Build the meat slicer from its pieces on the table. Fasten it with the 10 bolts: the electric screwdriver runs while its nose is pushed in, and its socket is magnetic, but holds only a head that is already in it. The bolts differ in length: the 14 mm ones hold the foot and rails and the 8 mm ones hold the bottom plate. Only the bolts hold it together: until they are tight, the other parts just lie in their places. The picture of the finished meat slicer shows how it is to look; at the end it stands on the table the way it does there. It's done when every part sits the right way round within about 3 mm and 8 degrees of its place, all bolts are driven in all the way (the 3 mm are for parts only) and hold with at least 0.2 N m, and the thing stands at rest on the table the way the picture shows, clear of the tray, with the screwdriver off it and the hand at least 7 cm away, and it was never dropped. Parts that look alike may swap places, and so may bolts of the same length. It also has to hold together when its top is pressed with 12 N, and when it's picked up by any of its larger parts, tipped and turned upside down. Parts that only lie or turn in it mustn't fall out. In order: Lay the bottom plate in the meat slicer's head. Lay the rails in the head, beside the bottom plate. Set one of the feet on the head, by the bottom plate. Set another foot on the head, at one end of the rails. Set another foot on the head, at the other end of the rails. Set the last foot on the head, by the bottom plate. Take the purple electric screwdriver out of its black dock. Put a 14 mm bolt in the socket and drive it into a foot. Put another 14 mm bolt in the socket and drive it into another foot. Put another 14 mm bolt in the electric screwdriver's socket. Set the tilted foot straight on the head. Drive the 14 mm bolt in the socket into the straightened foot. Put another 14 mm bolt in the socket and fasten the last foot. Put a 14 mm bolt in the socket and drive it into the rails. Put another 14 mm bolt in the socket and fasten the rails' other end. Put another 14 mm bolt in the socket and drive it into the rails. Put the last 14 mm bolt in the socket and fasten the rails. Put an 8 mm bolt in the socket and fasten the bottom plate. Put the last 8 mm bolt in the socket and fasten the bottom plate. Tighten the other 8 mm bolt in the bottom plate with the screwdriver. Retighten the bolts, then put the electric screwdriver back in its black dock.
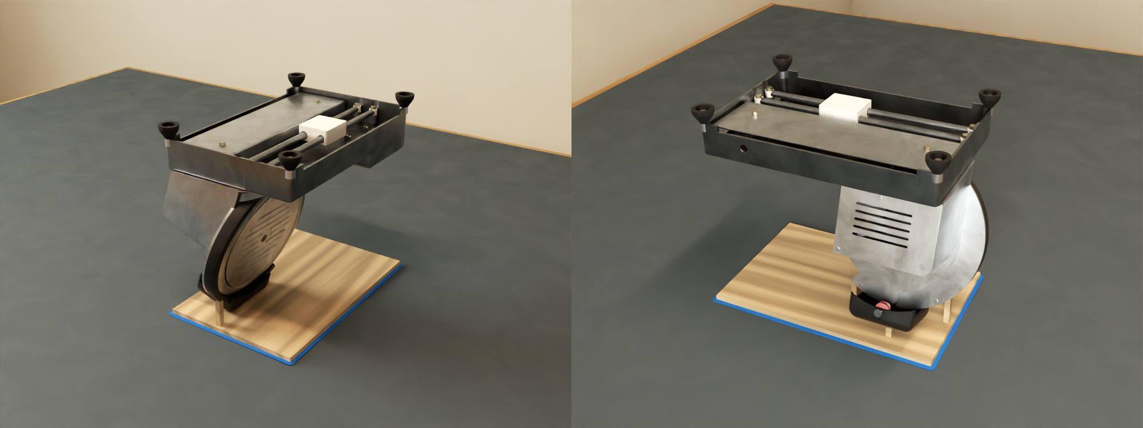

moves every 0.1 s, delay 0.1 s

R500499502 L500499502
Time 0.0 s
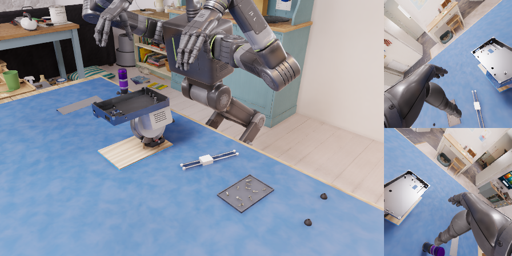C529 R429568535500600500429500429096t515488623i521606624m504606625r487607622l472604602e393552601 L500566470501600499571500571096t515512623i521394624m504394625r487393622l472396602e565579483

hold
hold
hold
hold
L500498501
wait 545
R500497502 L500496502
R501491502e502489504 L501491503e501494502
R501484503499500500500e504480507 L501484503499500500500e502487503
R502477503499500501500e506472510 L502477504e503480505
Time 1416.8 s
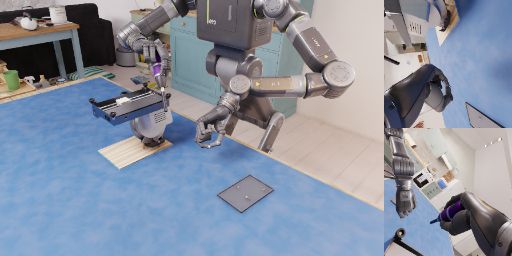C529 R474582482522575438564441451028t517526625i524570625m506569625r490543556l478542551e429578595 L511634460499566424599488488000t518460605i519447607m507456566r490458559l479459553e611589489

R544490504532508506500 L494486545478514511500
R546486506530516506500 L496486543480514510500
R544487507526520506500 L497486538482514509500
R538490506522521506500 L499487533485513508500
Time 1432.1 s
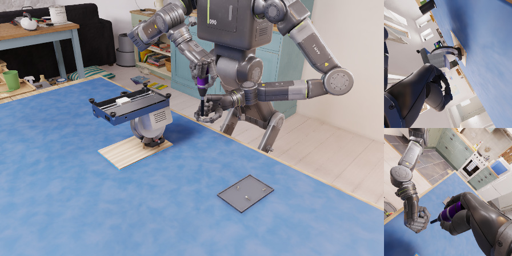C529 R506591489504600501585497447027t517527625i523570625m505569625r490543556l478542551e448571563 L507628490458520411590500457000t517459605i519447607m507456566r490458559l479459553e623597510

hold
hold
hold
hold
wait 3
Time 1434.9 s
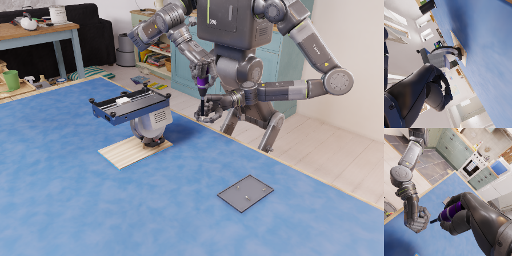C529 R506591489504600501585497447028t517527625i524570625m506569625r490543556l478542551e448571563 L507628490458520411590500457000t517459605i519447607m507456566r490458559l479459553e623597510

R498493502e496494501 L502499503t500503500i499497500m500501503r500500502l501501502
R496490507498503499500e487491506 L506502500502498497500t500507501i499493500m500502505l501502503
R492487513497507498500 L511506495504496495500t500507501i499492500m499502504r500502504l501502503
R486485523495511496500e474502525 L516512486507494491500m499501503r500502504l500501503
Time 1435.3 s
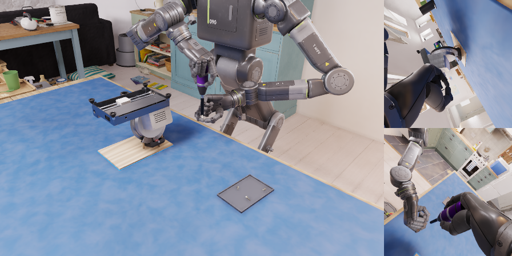C529 R505589490504600500584497446028t517527625i524570625m506569625r490543556l478542551e446569564 L508628490459521411591499458000t518461606i519444607m507457569r490458561l479460555e624597510

R481482530493515495500 L520517477510492488500m500500502
R478482536493517493500 L522518468513490485500t500501500m500499502r500500502
R478481536493517492500 L522517462516488484500l500500501
R479482532495515492500 L519511455519486483500m500499501
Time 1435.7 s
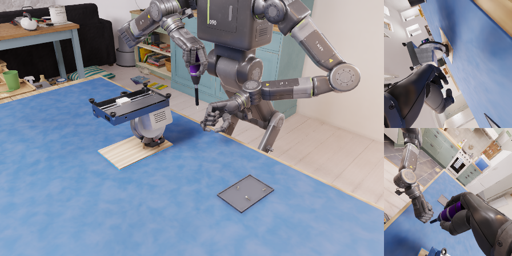C529 R499583501509599490572486431028t517527625i524570625m506569625r490543556l478542551e435572577 L516635481473538412594490467002t518466606i518439607m506458573r490460565l479461558e625591503

R481482527498513493500 L516504451522486483500m500499501
R481483519502509494500 L513498450524488486500e486461459
R481484512504506496500 L511494453525490490500
R479485507505504498500 L510492455526492493500
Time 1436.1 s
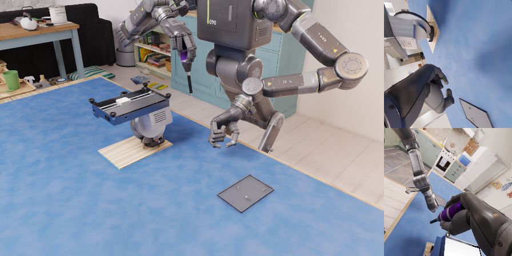C529 R491576511517597484556477420028t517527625i524570625m506569625r490543556l478542551e428574591 L524639463499564424595477479004t518467606i518439607m506457574r490460566l479461559e621579488

R476487504506503501500 L510493459525496497500
R473488503506503502500 L511494461524498500500
R471489502505503503500 L512496462524499502500
R468490503505504504500 L513499462524500503500e491503495
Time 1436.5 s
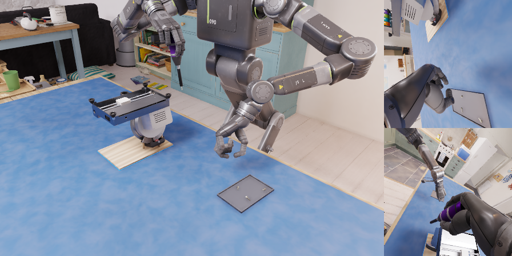C529 R482571513516598491552483416028t517527625i524570625m506569625r490543556l478542551e425569593 L529637446509586449595477478004t518467606i518439607m506457574r490460566l479461559e619567479

R465491503505504506500 L514502462524502505500
R465493503504505506500 L514507465523504506500e476525497
R467496503503505506500 L513509466521504506500
R471500503503505505500 L512512472518504505500
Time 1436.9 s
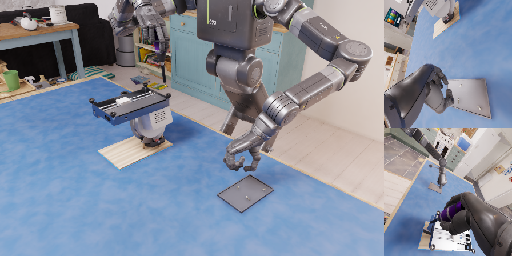C529 R468569513510599496548492412028t517527625i524570625m506569625r490543556l478542551e422563595 L535639431503598479595491471004t518467606i518439607m506457574r490460566l479461559e613570477

R478504503502503504500 L509513480513503504500
R486506503501502502500 L506513489508502502500
R494506503 L503511496
R499504502 L502507499
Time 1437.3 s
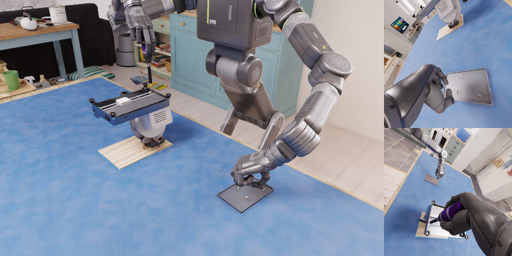C529 R459571514504600499544497410028t517527625i524570625m506569625r490543556l478542551e421562598 L538644423496600500594504466004t518467606i518439607m506457574r490460566l479461559e599578475

hold
hold
L500499501500500500500
R500499502
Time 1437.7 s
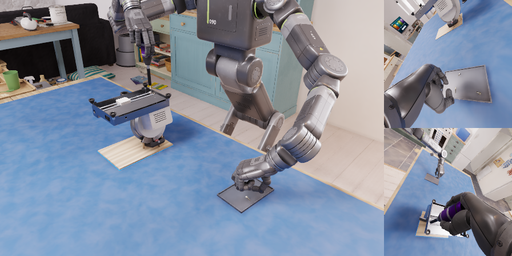C529 R458572514504600499543497410028t517527625i524570625m506569625r490543556l478542551e421562599 L538646422496600500594503466004t518467606i518439607m506457574r490460566l479461559e597578474

hold
hold
hold
hold
hold
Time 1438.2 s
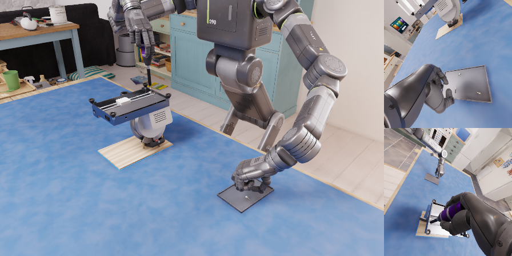C529 R458572514504600499543497410028t517527625i524570625m506569625r490543556l478542551e421563599 L538647422496600500594504466004t518467606i518439607m506457574r490460566l479461559e596578474

hold
hold
hold
hold
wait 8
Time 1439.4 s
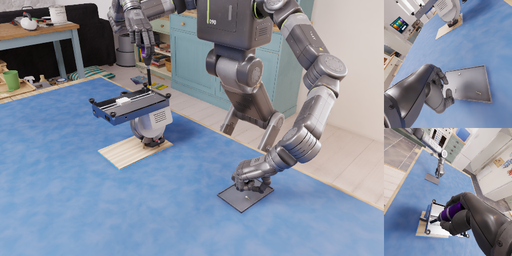C529 R458572514504600499543497410028t517527625i524570625m506569625r490543556l478542551e421563599 L538647422496600500594504466004t518467606i518439607m506457574r490460566l479461559e596578474

hold
hold
hold
hold
hold
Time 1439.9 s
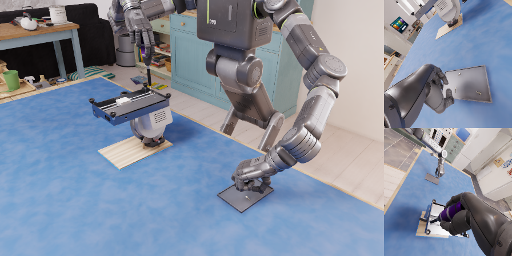C529 R458572514504600499543497410028t517527625i524570625m506569625r490543556l478542551e421563599 L538647422496600500594504466004t518467606i518439607m506457574r490460566l479461559e596578474

hold
hold
hold
hold
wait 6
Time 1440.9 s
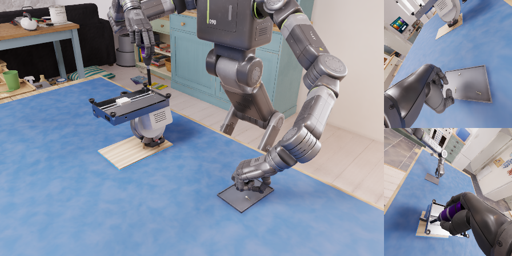C529 R458572514504600499543497410028t517527625i524570625m506569625r490543556l478542551e421563599 L538647422496600500594504466004t518467606i518439607m506457574r490460566l479461559e596578474

hold
hold
hold
hold
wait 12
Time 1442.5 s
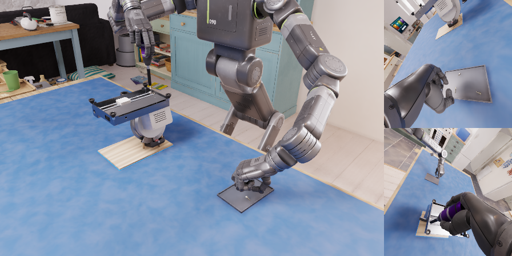C529 R458572514504600499543497410028t517527625i524570625m506569625r490543556l478542551e421563599 L538647422496600500594504466004t518467606i518439607m506457574r490460566l479461559e596578474

hold
hold
hold
hold
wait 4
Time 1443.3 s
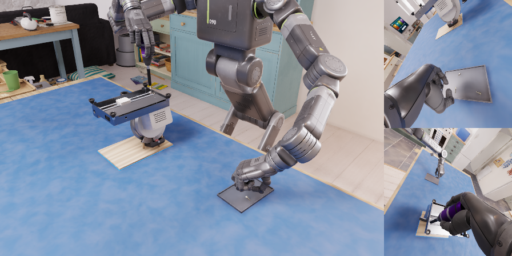C529 R458572514504600499543497410028t517527625i524570625m506569625r490543556l478542551e421563599 L538647422496600500594504466004t518467606i518439607m506457574r490460566l479461559e596578474

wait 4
R500499501500500501500
R501502502499501502500
R501502502
R501502502
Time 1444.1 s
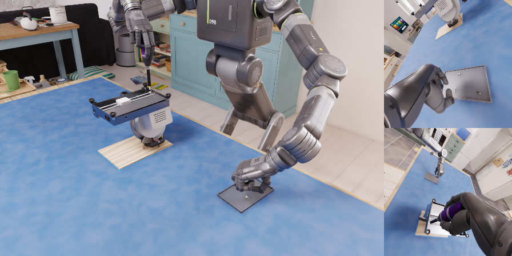C529 R459573514502600499543498410028t517527625i524570625m506569625r490543556l478542551e421563599 L538647422496600500594504466004t518467606i518439607m506457574r490460566l479461559e596578474

R500501502
R500502502m499485495
hold
hold
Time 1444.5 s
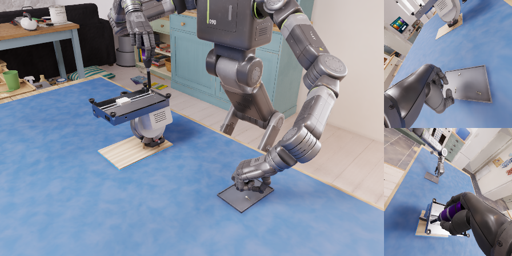C529 R459575514502600498543498410027t517527625i524570625m506569625r490543556l478542551e421564600 L538647422496600500594504466004t518467606i518439607m506457574r490460566l479461559e596578474

hold
R500499501
hold
hold
hold
hold
R500499502
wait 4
Rt502533487
hold
Re504508496
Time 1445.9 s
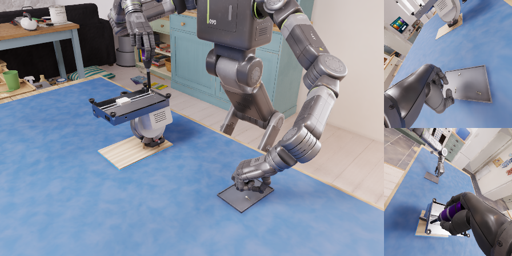C529 R459575514502600498543497410027t517527625i523570625m505569625r490543556l478542551e421564600 L538647422496600500594504466004t518467606i518439607m506457574r490460566l479461559e596578474

hold
hold
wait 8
Rt501533487
hold
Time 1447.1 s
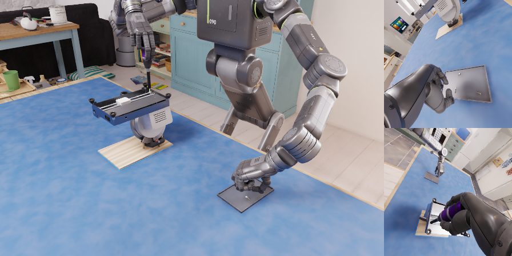C529 R459575514502600498543497410027t517527625i523570625m505569625r490543556l478542551e422566599 L538647422496600500594504466004t518467606i518439607m506457574r490460566l479461559e596578474

hold
hold
hold
R501499502
R501498503
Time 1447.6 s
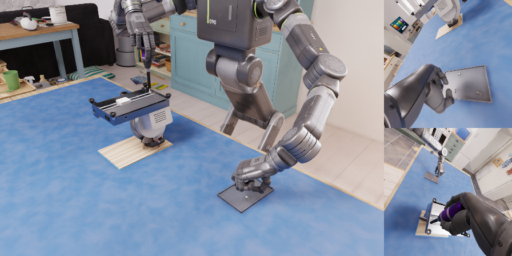C529 R459575514502600498543498410027t516527625i523570625m505569625r490543556l478542551e422566599 L538647422496600500594504466004t518467606i518439607m506457574r490460566l479461559e596578474

R500498503t502533487
R499499503
R498499501m500485494
hold
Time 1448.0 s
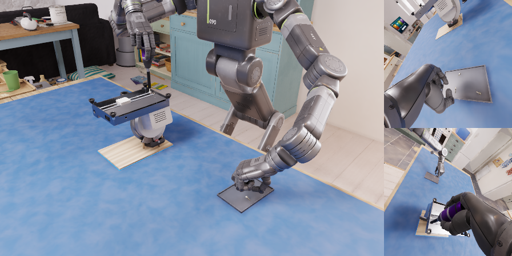C529 R459575515502600498543497410027t516527624i523570625m505569625r490543556l478542551e422566599 L538647422496600500594504466004t518467606i518439607m506457574r490460566l479461559e596578474

R499498499
R501498499
hold
R502499501m501485494
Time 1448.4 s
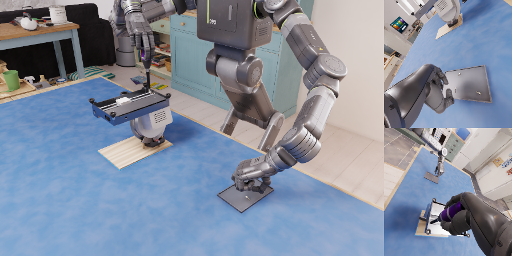C529 R458575514503600499543498410027t516527624i523570625m505569625r490543556l478542551e422566599 L538647422496600500594504466004t518467606i518439607m506457574r490460566l479461559e596578474

R502499503
Rt503533487
R501498504
R500499504
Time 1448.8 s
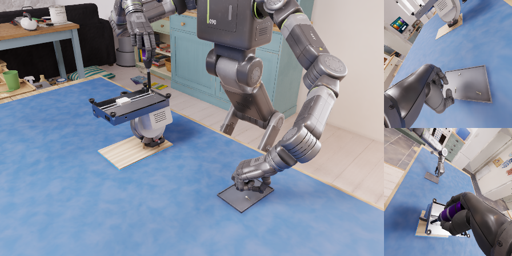C529 R459575514502600498543498410028t516527625i524570625m506570625r490543556l478542551e422566599 L538647422496600500594504466004t518467606i518439607m506457574r490460566l479461559e596578474

R499498503
R498498502
R497498501
R498499500
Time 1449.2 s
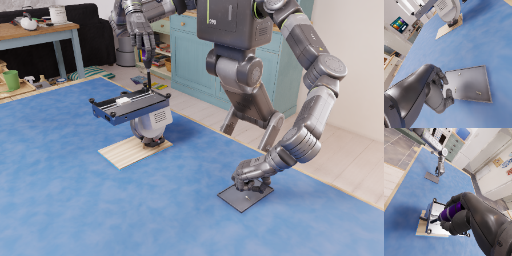C529 R459575515502600498543497410028t516527625i524570625m506570625r490543556l478542551e422566599 L538647422496600500594504466004t518467606i518439607m506457574r490460566l479461559e596578474

R499499499
R501499499
hold
R502498502
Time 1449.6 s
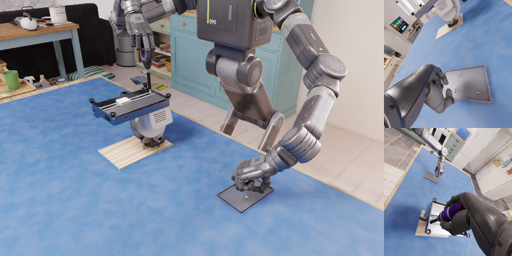C529 R458576514503600499543498410028t517527625i524570625m506569625r490543556l478542551e422566599 L538647422496600500594504466004t518467606i518439607m506457574r490460566l479461559e596578474

hold
R501499503
hold
hold
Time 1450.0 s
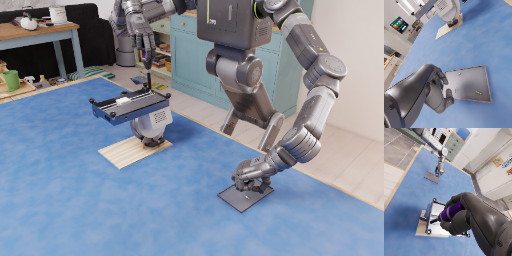C529 R459576514502600498543498410028t517527625i524570625m506570625r490543556l478542551e422566599 L538647422496600500594504466004t518467606i518439607m506457574r490460566l479461559e596578474

R500498502
Rt503533487
hold
Re504508496
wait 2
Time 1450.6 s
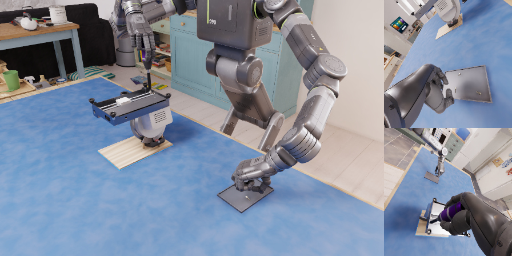C529 R459576514503600498543497410028t517527625i524570625m506569625r490543556l478542551e422567599 L538647422496600500594504466004t518467606i518439607m506457574r490460566l479461559e596578474

hold
R499500501
R499503501
R499505501
R500504501
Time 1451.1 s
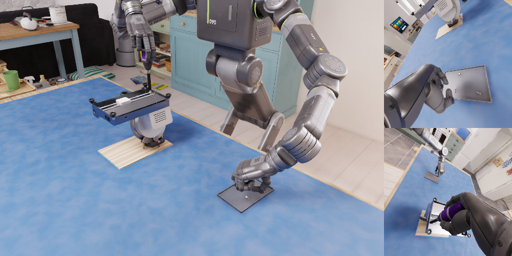C529 R459577514502600498543498410028t517527625i524570625m506569625r490543556l478542551e423569598 L538647422496600500594504466004t518467606i518439607m506457574r490460566l479461559e596578474

R500505502
R500506502
R499506502 L499498501
R499506502
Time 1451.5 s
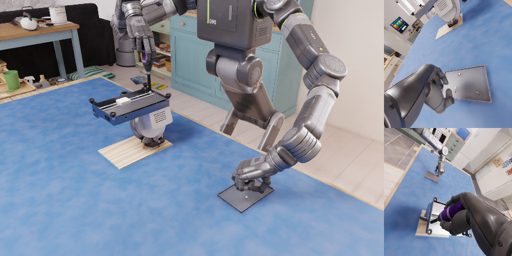C529 R459578514502600498543497410027t517527625i524570625m506569625r490543556l478542551e423570599 L539647423496600500594504466004t518467606i518439607m506457574r490460566l479461559e596578474

hold
R500506502
R500507501
hold
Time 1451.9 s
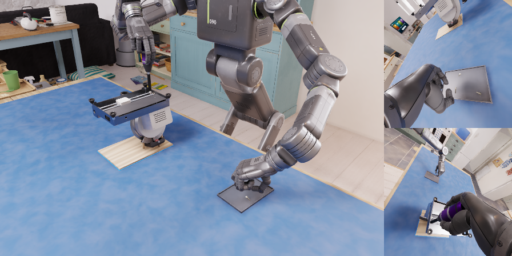C529 R459579514503600498543497410027t517527625i524570625m506569625r490543556l478542551e423570599 L538646423496600500594504466004t518467606i518439607m506457574r490460566l479461559e596578474

R499507502 L500499501
R499508502
hold
hold
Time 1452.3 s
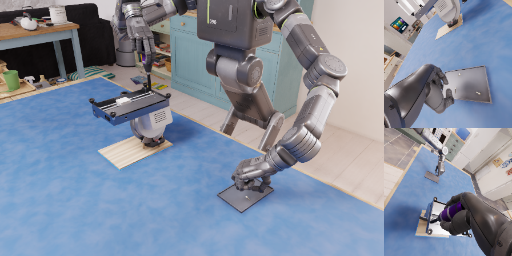C529 R459579514502600498543497410027t517527625i524570625m506569625r490543556l478542551e423570599 L538646423496600500594504466004t518467606i518439607m506457574r490460566l479461559e596578474

hold
hold
hold
R500508502i498485496
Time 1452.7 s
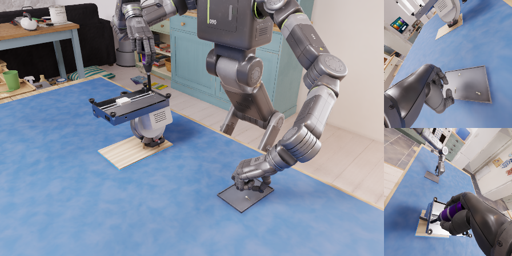C529 R459579514502600498543497410027t517527625i524570625m506569625r490543556l478542551e423570599 L538646423496600500594504466004t518467606i518439607m506457574r490460566l479461559e596578474

hold
hold
R499508502
hold
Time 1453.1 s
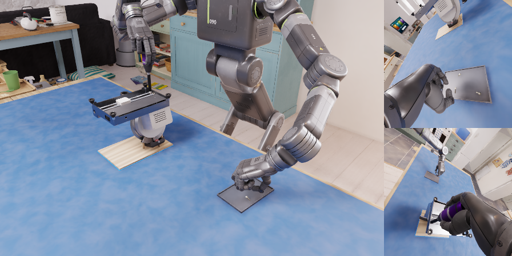C529 R459579514502600498543497410027t517527624i524570625m506569625r490543556l478542551e423570599 L538646423496600500594504466004t518467606i518439607m506457574r490460566l479461559e596578474

hold
hold
hold
R499508501
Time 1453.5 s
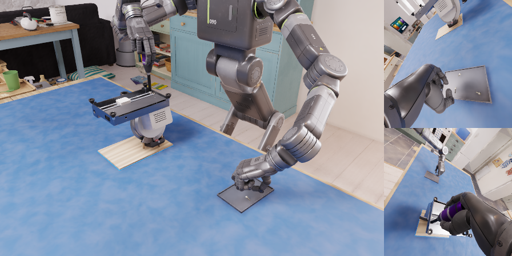C529 R459579514502600498543497410027t517527624i524570625m506569625r490543556l478542551e423570599 L538646423496600500594504466004t518467606i518439607m506457574r490460566l479461559e596578474

hold
hold
R499508502
hold
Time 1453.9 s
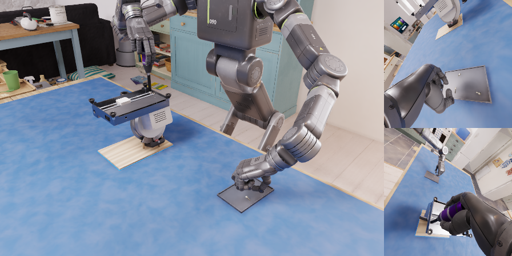C529 R459579514502600498543497410027t517527624i524570625m506569625r490543556l478542551e424571599 L539646423496600500594504466004t518467606i518439607m506457574r490460566l479461559e596578474

hold
hold
R500508502
hold
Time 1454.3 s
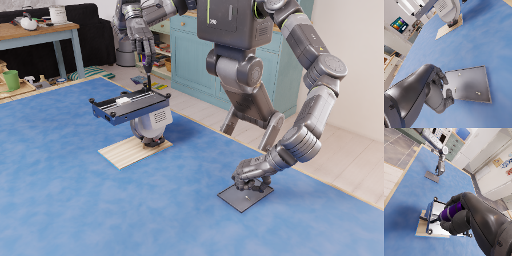C529 R459579514502600498543497410027t517527624i524570625m506569625r490543556l478542551e424571599 L539646423496600500594504466004t518467606i518439607m506457574r490460566l479461559e596578474

hold
R499508501
hold
R499508502
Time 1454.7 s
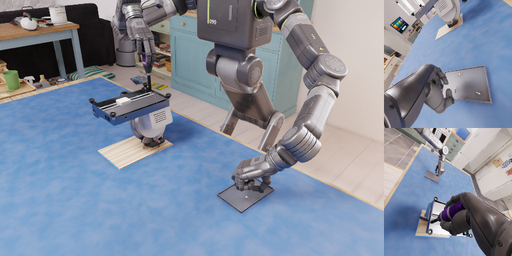C529 R459580514502600497543497410027t517527624i524570625m506569625r490543556l478542551e424571599 L538646423496600500594504466004t518467606i518439607m506457574r490460566l479461559e596578474

hold
R499508502
hold
hold
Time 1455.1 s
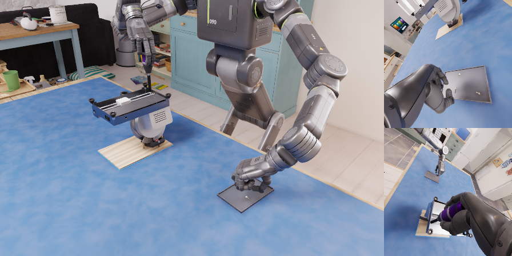C529 R459580514502600497543497410027t517527624i524570625m506569625r490543556l478542551e424571600 L539646423496600500594504466004t518467606i518439607m506457574r490460566l479461559e596578474

R499508501
hold
R500509502
Rt508532488m499483494
